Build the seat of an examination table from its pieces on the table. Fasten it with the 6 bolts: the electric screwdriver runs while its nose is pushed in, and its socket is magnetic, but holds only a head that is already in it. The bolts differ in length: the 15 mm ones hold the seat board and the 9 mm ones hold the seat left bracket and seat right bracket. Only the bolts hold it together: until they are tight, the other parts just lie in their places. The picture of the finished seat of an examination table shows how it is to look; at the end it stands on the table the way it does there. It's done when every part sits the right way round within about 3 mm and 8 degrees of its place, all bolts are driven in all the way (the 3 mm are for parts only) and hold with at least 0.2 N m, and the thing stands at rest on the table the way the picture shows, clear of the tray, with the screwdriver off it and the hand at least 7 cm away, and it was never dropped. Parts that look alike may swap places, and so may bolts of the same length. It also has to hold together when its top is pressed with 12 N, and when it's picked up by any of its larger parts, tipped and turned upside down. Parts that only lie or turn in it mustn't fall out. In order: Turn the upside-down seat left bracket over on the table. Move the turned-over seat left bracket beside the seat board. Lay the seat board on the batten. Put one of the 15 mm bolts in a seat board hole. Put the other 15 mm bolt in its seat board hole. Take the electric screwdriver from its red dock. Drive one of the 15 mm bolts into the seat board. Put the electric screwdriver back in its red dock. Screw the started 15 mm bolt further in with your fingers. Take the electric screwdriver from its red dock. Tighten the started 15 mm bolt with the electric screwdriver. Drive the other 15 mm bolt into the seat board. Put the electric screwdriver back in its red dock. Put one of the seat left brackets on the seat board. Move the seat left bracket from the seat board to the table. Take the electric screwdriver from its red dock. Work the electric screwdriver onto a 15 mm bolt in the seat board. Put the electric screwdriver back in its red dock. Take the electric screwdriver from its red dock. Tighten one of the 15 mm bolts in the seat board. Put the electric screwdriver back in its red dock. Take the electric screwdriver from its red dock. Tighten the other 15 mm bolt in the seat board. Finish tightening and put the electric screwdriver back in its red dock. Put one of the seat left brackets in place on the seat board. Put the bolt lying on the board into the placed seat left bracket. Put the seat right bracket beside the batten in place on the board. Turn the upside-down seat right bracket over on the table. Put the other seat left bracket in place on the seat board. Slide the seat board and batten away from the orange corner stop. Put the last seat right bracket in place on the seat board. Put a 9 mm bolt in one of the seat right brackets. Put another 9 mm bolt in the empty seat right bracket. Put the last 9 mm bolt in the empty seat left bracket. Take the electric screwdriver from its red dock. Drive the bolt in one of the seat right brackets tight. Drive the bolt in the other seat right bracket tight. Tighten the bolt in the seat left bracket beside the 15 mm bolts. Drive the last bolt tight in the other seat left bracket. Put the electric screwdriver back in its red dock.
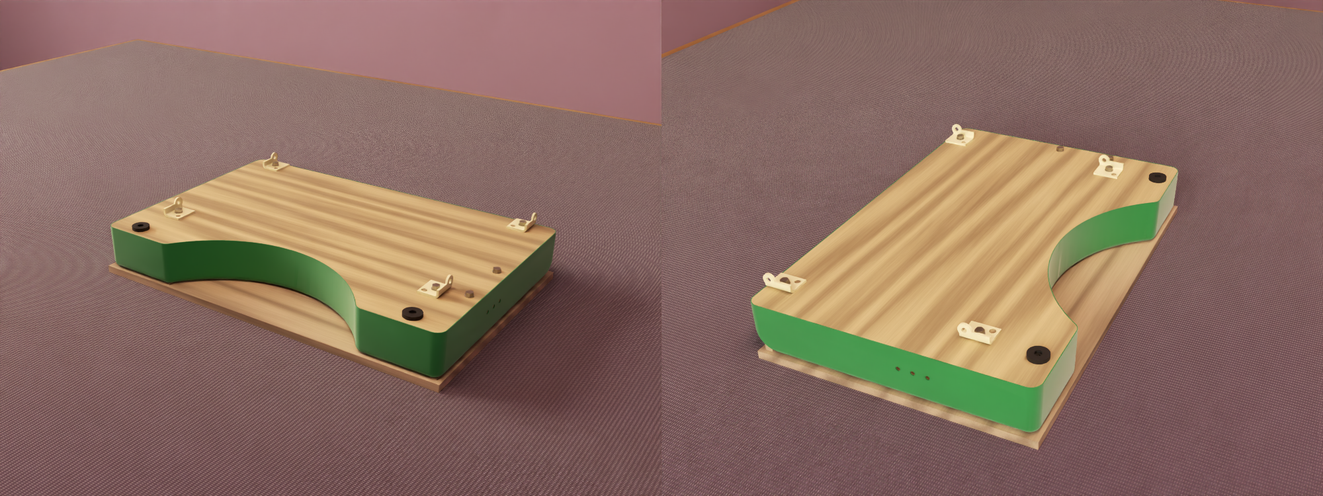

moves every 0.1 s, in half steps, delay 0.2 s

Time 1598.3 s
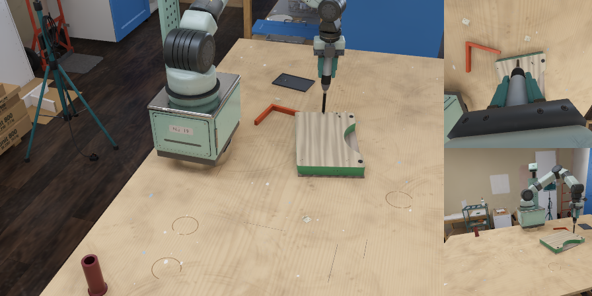C536 R575701624500600500600500490032e507605648

R502502499
R502502499e500508506
R500504500
R500504500
R500504500
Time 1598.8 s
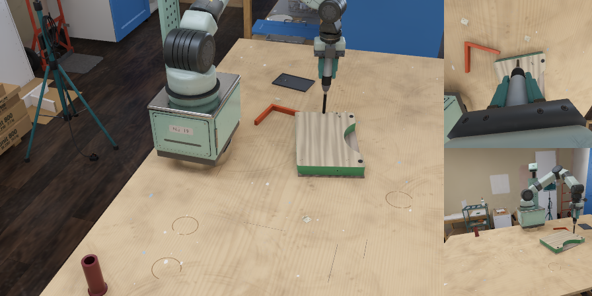C536 R576702623500600501600500490031e507606648

R500498500
hold
hold
hold
hold
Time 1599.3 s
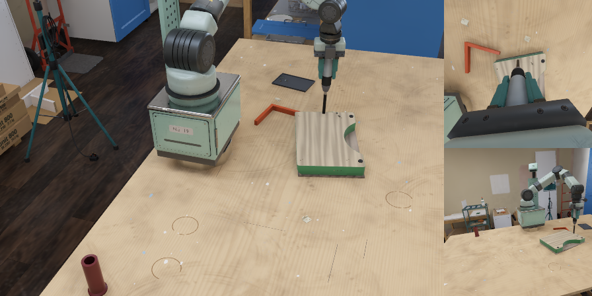C536 R576702623500600500600500490032e507606648

hold
hold
hold
hold
R500500500499500498500
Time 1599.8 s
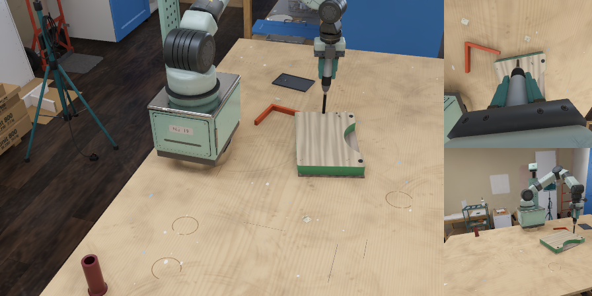C536 R576702623500600500600500490032e507607648

R500502500
R500504500
R500504500
hold
hold
